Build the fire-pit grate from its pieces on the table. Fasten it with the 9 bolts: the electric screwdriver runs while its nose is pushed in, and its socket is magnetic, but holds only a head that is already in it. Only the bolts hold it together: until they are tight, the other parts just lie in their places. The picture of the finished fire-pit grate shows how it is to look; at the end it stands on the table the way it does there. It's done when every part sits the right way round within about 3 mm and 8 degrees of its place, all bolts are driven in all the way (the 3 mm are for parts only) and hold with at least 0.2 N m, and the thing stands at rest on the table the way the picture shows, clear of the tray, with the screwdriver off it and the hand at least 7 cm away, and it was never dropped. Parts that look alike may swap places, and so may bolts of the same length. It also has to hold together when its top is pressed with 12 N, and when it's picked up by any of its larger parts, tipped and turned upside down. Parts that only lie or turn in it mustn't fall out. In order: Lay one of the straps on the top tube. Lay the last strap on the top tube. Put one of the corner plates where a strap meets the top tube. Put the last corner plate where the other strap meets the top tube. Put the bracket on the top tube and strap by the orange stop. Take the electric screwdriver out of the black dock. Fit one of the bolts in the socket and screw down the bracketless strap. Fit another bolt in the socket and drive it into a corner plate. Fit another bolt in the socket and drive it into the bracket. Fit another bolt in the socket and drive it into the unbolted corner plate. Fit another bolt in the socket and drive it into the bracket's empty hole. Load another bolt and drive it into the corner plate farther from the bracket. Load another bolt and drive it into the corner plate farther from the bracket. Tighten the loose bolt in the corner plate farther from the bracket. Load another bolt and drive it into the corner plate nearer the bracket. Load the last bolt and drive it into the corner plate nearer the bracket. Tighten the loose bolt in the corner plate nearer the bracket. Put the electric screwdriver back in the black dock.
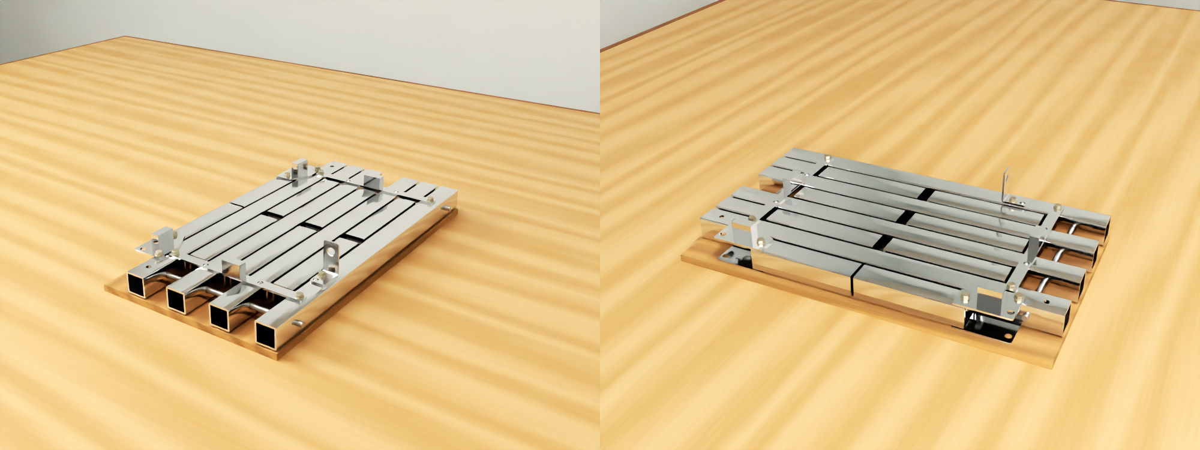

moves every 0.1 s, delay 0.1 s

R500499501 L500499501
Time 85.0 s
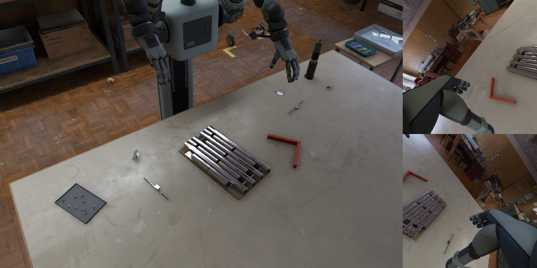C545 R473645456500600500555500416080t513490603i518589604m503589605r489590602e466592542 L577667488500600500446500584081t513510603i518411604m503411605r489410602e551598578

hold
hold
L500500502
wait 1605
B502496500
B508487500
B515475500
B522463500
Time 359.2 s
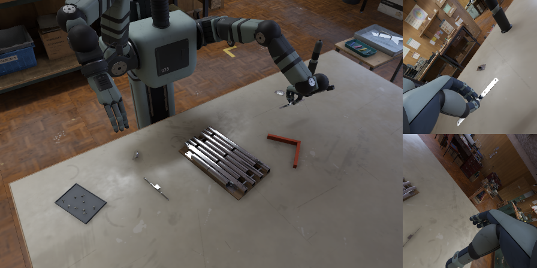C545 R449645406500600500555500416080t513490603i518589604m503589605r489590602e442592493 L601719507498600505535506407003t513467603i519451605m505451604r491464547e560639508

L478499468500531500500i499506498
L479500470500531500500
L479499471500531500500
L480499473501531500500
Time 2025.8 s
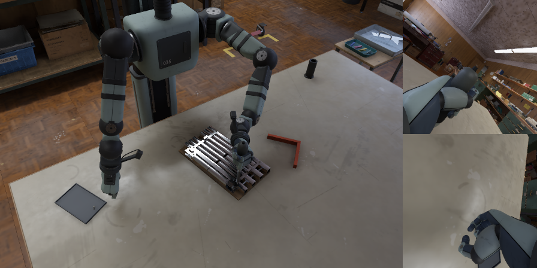C545 R431729407486587548484545412004t515527591i515552592m505537562r492534555e447617448 L529691404433490426426508566000t531445586i516472562m504473561r493476556e564665508

R487496490487528505500
R487496490486528504500
R486497491486527504500
R485497491485526504500
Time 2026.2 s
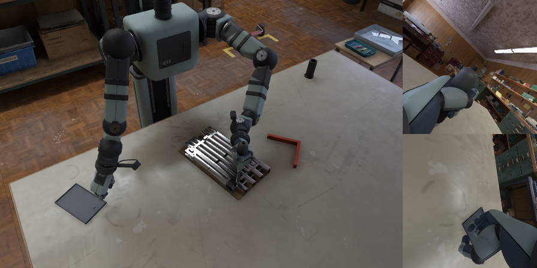C545 R426728402497594534447527420004t515527591i515552592m505537562r492534555e448617448 L529691404433490426426508566000t531445586i516472562m504473561r493476556e564665508

R485497490485525504500 Lm501490486
R486497489486523503500 Lt497494496
R487499490487520502500
R488500491488517502500
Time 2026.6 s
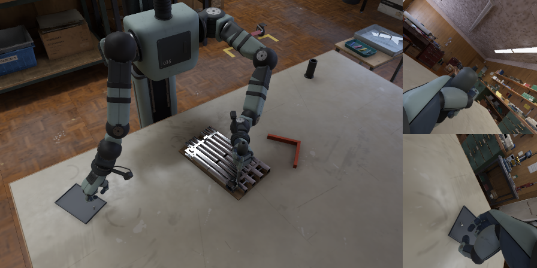C545 R420727397501599515421510439004t515527591i515552592m505537562r492534555e449620446 L529691404433490426426508566000t531445585i516472562m505473561r493476556e564665508

R489502492490514502500
R492506494492510501500
R496511497495506501500
R498509499
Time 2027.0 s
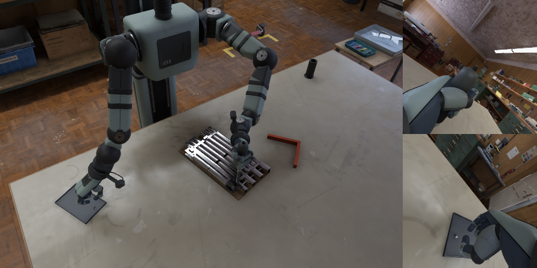C545 R416729393501600501411501454004t515527591i515552592m505537562r492534555e449624444 L529691404433490426426508566000t531445585i516472562m505473561r493476556e564665508

R500504501 Lm500490486
hold
hold
hold
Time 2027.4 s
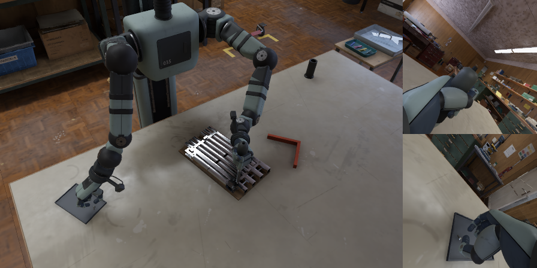C545 R416731392500600500411500455004t515527591i515552592m505537562r492534555e449626443 L529691404433490426426508566000t531445585i516472562m505473561r493476556e564665508

hold
hold
hold
Lt498494497m499490485
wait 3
Lr498488489
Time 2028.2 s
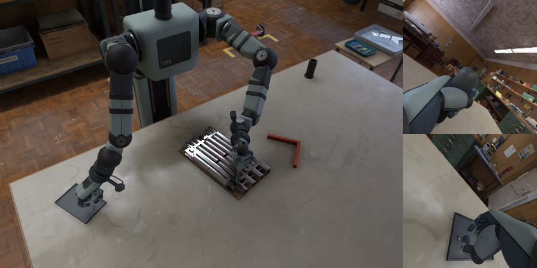C545 R416731392500600500411500455004t515527591i515552592m505537562r492534555e449625443 L529691404433490426426508566000t531445586i516472562m504473561r493476556e564665508

hold
Lm500490486
hold
hold
Lr499488489
Lm501490486
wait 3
Lr499488489
hold
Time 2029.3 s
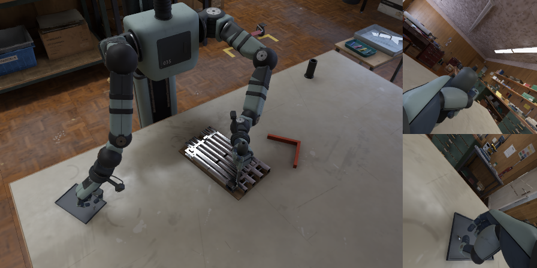C545 R416731392500600500411500455004t515527591i515552592m505537562r492534555e449625443 L529691404433490426426508566000t531445586i516472562m505473561r492476556e564665508

hold
Li501492483
Lm500490486
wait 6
Li502492483
hold
hold
hold
hold
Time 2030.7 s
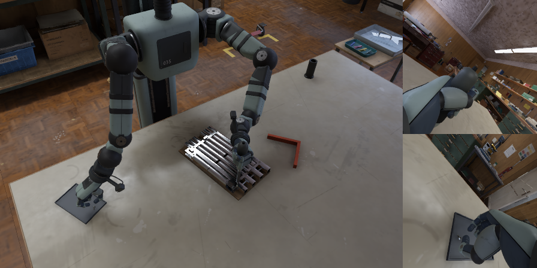C545 R416731392500600500411500455004t515527591i515552592m505537562r492534555e449625443 L529691404433490426426508566000t531445586i516472562m505473561r493476556e564665508

hold
Lm499490486
Lt497493496
hold
hold
Lm500490486
hold
Lt497493495
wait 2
Lm501490486
hold
Lt498494496
hold
Lr500488489
hold
Lm500490486
Lt498494497r499488489
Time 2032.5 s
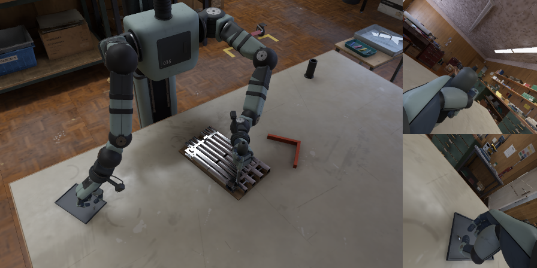C545 R416731392500600500411500455004t515527591i515552592m505537562r492534555e449625443 L529691404433490426426508566000t531445586i516472562m505473561r493476556e564665508

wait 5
Lr498488489
hold
hold
hold
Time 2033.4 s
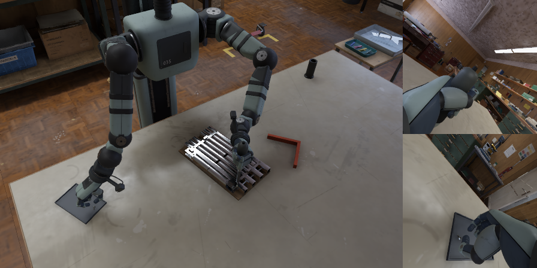C545 R416731392500600500411500455004t515527591i515552592m505537562r492534555e449625443 L529691404433490426426508566000t531445586i516472562m505473561r492476556e564665508

hold
hold
Lm499490486
hold
hold
Lm500490486
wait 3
Lt497494496
hold
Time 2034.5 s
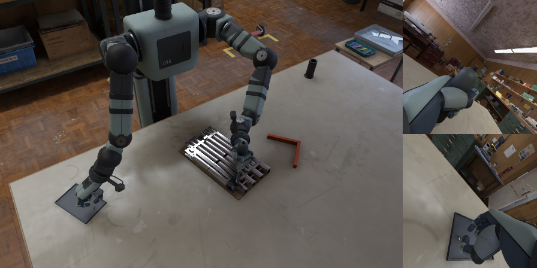C545 R416731392500600500411500455004t515527591i515552592m505537562r492534555e449625443 L529691404433490426426508566000t531445585i516472562m504473561r493476556e564665508

Lr499488489
hold
Lm501490486
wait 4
Lm500490486
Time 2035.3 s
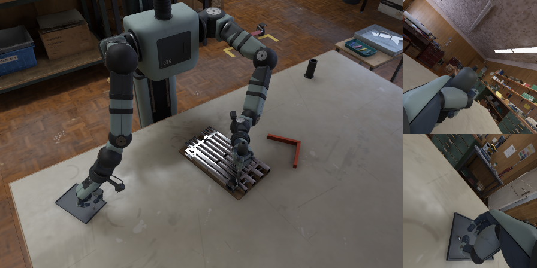C545 R416731392500600500411500455004t515527591i515552592m505537562r492534555e449625443 L529691404433490426426508566000t531445585i516472562m505473561r493476556e564665508

hold
hold
hold
Li502492482
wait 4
Lt498495497
hold
hold
hold
Lt498494497
hold
Lm499490486
hold
hold
Lm500490486
hold
hold
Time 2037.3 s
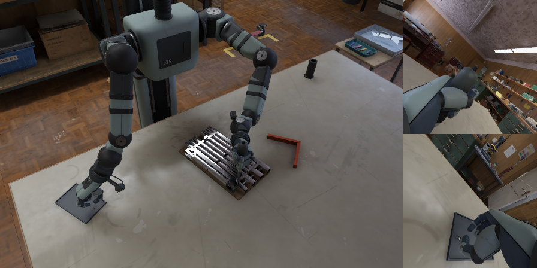C545 R416731392500600500411500455004t515527591i515552592m505537562r492534555e449625443 L529691404433490426426508566000t531446586i516472562m504473561r493476556e564665508

hold
hold
Lt498493496
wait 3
Lt497493495m501490486
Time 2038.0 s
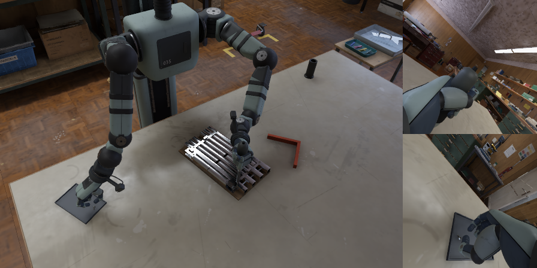C545 R416731392500600500411500455004t515527591i515552592m505537562r492534555e449625443 L529691404433490426426508566000t531446586i516472562m504473561r493476556e564665508

Lr500488489
hold
hold
hold
Lm500490486r499488489
hold
hold
Li502492483r498488489
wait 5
Lt498494497
Lm499490486
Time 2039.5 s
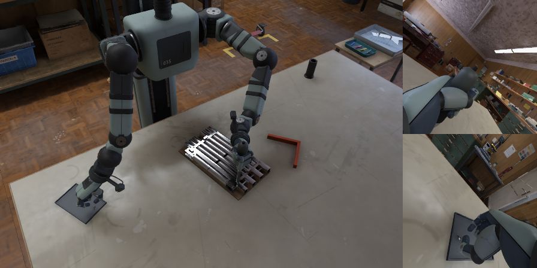C545 R416731392500600500411500455004t515527591i515552592m505537562r492534555e449625443 L529691404433490426426508566000t531445586i516472562m504473561r493476556e564665508

hold
hold
Lm500490486
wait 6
Lt497493495
hold
hold
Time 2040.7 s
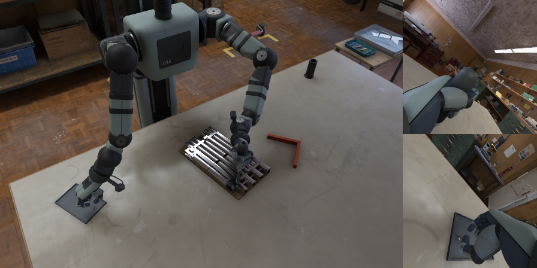C545 R416731392500600500411500455004t515527591i515552592m505537562r492534555e449625443 L529691404433490426426508566000t531445585i516472562m505473561r493476556e564665508

Lm501490486
hold
Li501492483
hold
Lt498494497
Lm500490486
hold
Lr499488489
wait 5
Li502492482
hold
hold
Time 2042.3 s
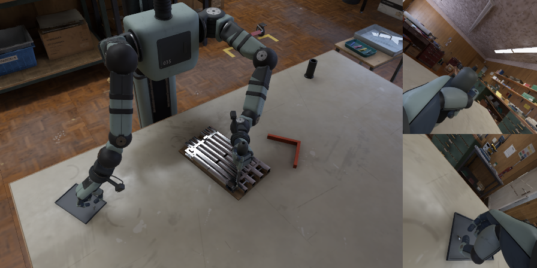C545 R416731392500600500411500455004t515527591i515552592m505537562r492534555e449625443 L529691404433490426426508566000t531445586i516472562m505473561r493476556e564665508

hold
hold
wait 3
Lt497493495
Lm499490486
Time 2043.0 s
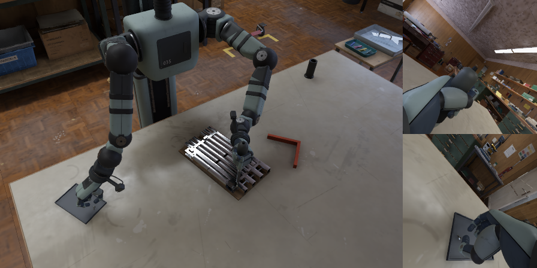C545 R416731392500600500411500455004t515527591i515552592m505537562r492534555e449625443 L529691404433490426426508566000t531445585i516472562m504473561r493476556e564665508

hold
hold
hold
Lm500490486
hold
Lt498494497
hold
hold
hold
Lm501490486
hold
Li502492483
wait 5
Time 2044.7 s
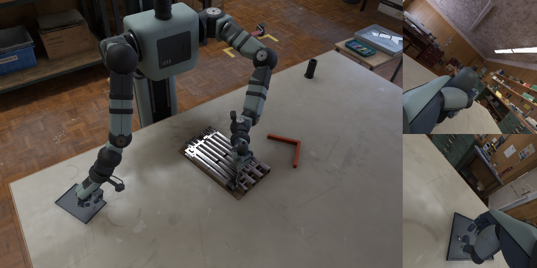C545 R416731392500600500411500455004t515527591i515552592m505537562r492534555e449625443 L529691404433490426426508566000t531445586i516472562m505473561r493476556e564665508

hold
Lm500490486
hold
hold
hold
Lt498494495
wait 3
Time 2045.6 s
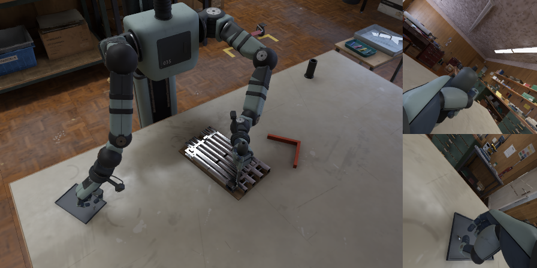C545 R416731392500600500411500455004t515527591i515552592m505537562r492534555e449625443 L529691404433490426426508566000t531445585i516472562m505473561r493476556e564665508

hold
Lt498494497
hold
Lt497495498
Lm499490486
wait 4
Lm500490486
hold
hold
hold
Lm501490486
Lt498494497
hold
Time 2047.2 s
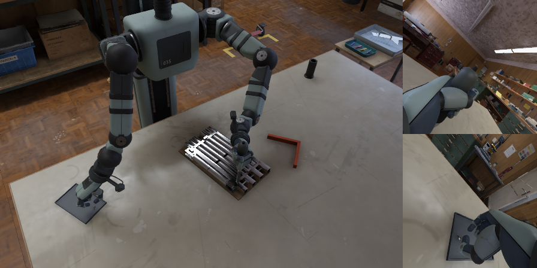C545 R416731392500600500411500455004t515527591i515552592m505537562r492534555e449625443 L529691404433490426426508566000t531445586i516472562m505473561r493476556e564665508

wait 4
Lt498494496
hold
hold
Lm500490486
hold
hold
Lt497494496
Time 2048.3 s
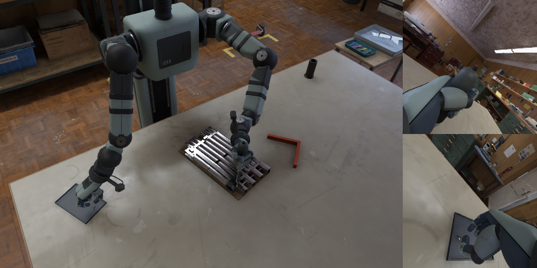C545 R416731392500600500411500455004t515527591i515552592m505537562r492534555e449625443 L529691404433490426426508566000t531445585i516472562m505473561r493476556e564665508

hold
hold
hold
Lr499489488
Lm499490486
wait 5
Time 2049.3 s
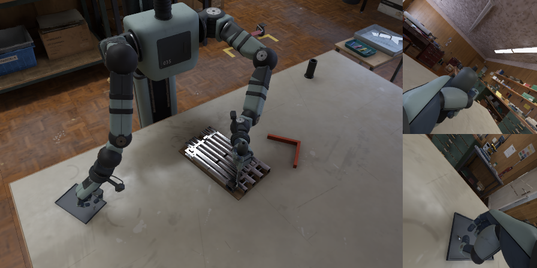C545 R416731392500600500411500455004t515527591i515552592m505537562r492534555e449625443 L529691404433490426426508566000t531445585i516472562m504473561r493476556e564665508

Lm500490487
Lt498494497
Lr499488489
hold
Lm501490486
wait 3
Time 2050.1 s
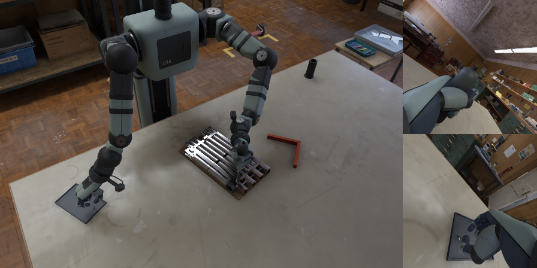C545 R416731392500600500411500455004t515527591i515552592m505537562r492534555e449625443 L529691404433490426426508566000t531445586i516472562m505473561r493476556e564665508

hold
hold
Lm500490486
hold
hold
Lt498493496
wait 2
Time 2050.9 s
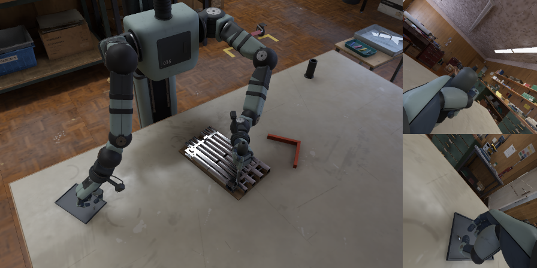C545 R416731392500600500411500455004t515527591i515552592m505537562r492534555e449625443 L529691404433490426426508566000t531445586i516472562m505473561r493476556e564665508

Li501492482
Lt497493495
Lr499488489
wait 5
Lm499490486
hold
Li502492482
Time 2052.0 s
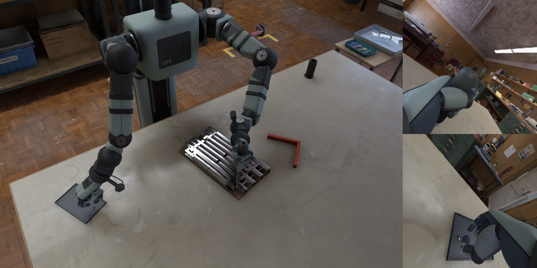C545 R416731392500600500411500455004t515527591i515552592m505537562r492534555e449625443 L529691404433490426426508566000t531445585i516472562m504473561r493476556e564665508

Lt498494497
Lm500490486
hold
hold
hold
hold
Lm501490486
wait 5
Lt497494495
hold
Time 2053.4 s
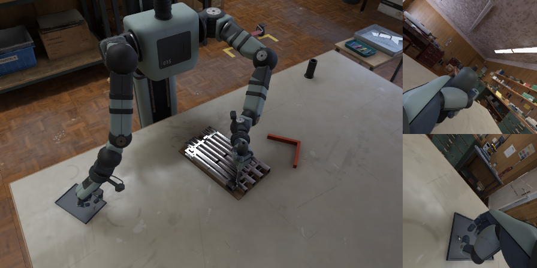C545 R416731392500600500411500455004t515527591i515552592m505537562r492534555e449625443 L529691404433490426426508566000t531445585i516472562m505473561r493476556e564665508

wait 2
Lt498494497
hold
Lm500491485
hold
Li502492483
L500499502
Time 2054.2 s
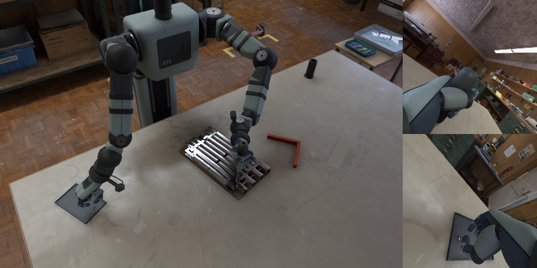C545 R416731392500600500411500455004t515527591i515552592m505537562r492534555e449625443 L529691404433490426426508566000t531445585i516472562m505473561r493476556e564665508

L501501502
L501503501
L500503501
L500502501t498494497
L500501502m499490486
